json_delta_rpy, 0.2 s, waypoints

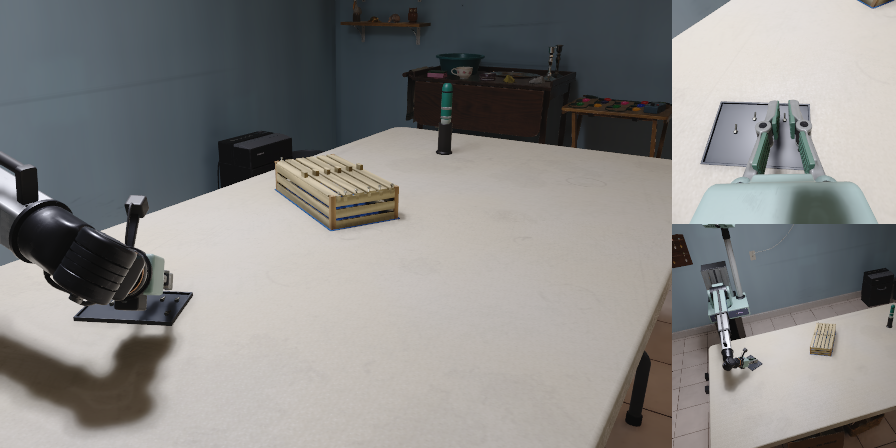R 693 165 41, -46 73 -50, 84 54 0, 11. Base. Camera 1403 -390 449, -53 77 -35, 82 57 -1

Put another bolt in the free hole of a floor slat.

{"arm": {"position": {"x": 0.0, "y": 0.0, "z": -10.0}}, "base": {"forward": 0.0, "left": 0.3, "turn_left": 0.0}}
